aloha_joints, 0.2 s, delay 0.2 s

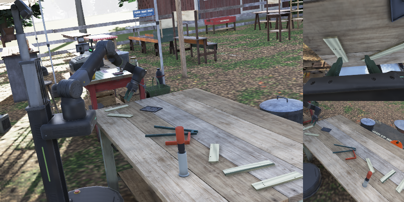R joints -58 70 49 19 91 30, 349 482 82, -54 -22 -81, 38 -92 0, 62. Torso joints 491. Base. Camera 602 -1998 740, -3 96 -27, 99 -1 -11
[-1.005, 1.229, 0.852, 0.340, 1.595, 0.527, 0.57, 0.491, 0.000, 0.000, 0.000]

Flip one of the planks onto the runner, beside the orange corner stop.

[-1.079, 1.347, 0.592, 0.418, 1.804, 0.604, 0.57, 0.491, 0.000, 0.000, 0.000]
